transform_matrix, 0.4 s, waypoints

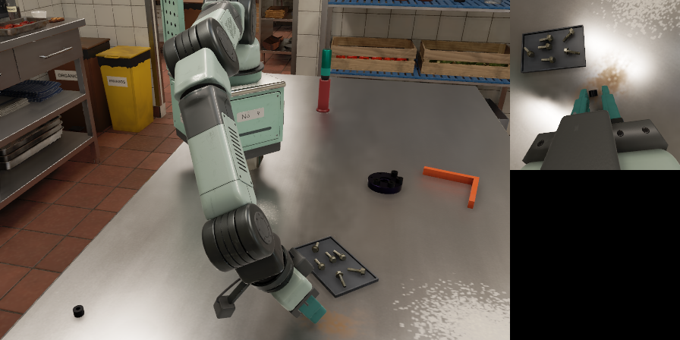R -177 -592 787, 57 0 -82, 0 -100 0, 26. Camera -540 -1012 1318, 47 76 -46, 85 -53 0
matrix: 0.820 0.000 0.572 -0.177 0.001 -1.000 0.000 -0.592 0.572 0.001 -0.820 0.787; gripper: 0.026

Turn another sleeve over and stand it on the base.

matrix: 0.821 0.000 0.571 -0.175 0.000 -1.000 0.000 -0.587 0.571 0.000 -0.821 0.778
